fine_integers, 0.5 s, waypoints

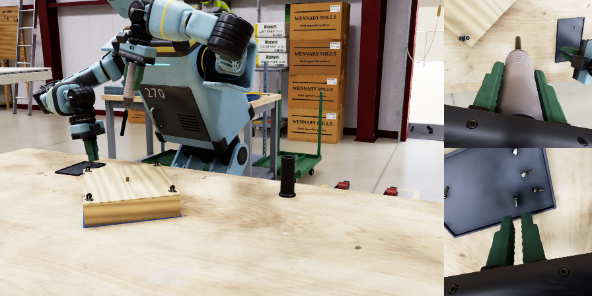R 354 -113 798, -2 17 -99, -99 -16 0, 10. L 362 111 1058, 13 -20 -97, -2 -98 20, 33. Base. Camera 1254 1145 1168, -77 -60 -22, -61 79 -1
35411,-11335,79780,-23027,19561,1932,1000,36213,11077,105750,29309,-138,1888,3324,0,0,0

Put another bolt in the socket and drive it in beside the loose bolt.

35318,-11340,79515,-23032,19572,1961,1000,37169,5368,105023,28296,-125,2696,59,-4,3,2
